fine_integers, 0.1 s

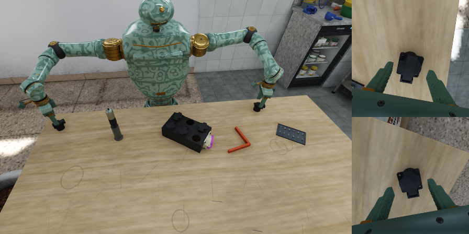R 347 -595 78, 0 0 -100, -86 -51 0, 65. L 331 603 69, -1 1 -100, -96 27 1, 65. Base. Camera 1097 -20 797, -69 9 -72, 12 99 1
34743,-59518,7847,27308,-15478,30,6509,33145,60349,6920,18951,-25009,-145,6506,0,0,0

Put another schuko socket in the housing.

34777,-59530,7064,27331,-15419,72,6509,33154,60300,6935,18954,-25008,-134,6506,10,-10,0
